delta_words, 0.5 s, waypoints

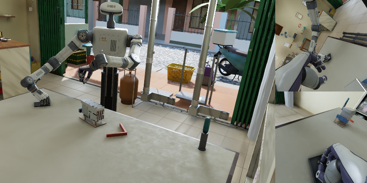R -649 780 1717, 9 96 26, 94 1 -33, 0, tips 18 36 105, 19 57 106, 6 45 63, -10 43 56, -22 42 51. L -331 515 1566, -34 94 -9, 68 18 -71, 16, tips 15 -31 124, 24 -62 126, 6 -62 125, -10 -40 66, -21 -39 60. Base. Camera 778, 3 34 94, 100 -9 0

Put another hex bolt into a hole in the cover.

R left 2 near 6 open 4t500497501i500503501m500500501r500500500l500500500 L down 1t500500500i500500500m500500500r500500500l501500500 B500500500
